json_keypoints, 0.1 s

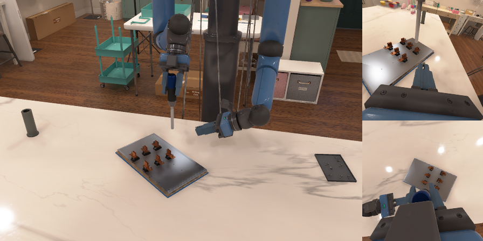R 423 -99 267, 51 0 -86, 0 -100 0, 35. L 382 -4 97, 1 -91 -41, -100 0 0, 3. Camera 1369 166 747, -83 -20 -52, -24 97 0
{"right": {"points": [362.5, -99.0, 370.6, 423.4, -71.7, 267.2, 423.4, -126.7, 267.2]}, "left": {"points": [381.2, 105.6, 146.9, 370.6, -3.7, 97.4, 393.1, -3.6, 97.4]}}

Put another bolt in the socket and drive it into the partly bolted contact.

{"right": {"points": [346.0, -56.5, 390.9, 406.9, -46.0, 287.5, 406.9, -66.4, 287.5]}, "left": {"points": [381.4, 105.9, 146.9, 369.4, -3.5, 97.3, 394.7, -3.4, 97.4]}}
